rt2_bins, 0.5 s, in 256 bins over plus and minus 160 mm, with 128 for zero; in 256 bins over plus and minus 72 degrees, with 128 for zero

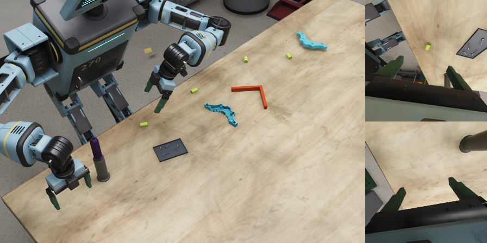R 521 -429 103, 0 0 -100, 0 100 0, 110. L 382 30 132, -24 -43 -87, 92 -38 -7, 110. Base. Camera 1402 -717 1251, -53 47 -70, 69 73 -4

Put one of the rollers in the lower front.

0 128 128 128 128 128 128 0 117 109 122 132 120 110 0 128 128 128
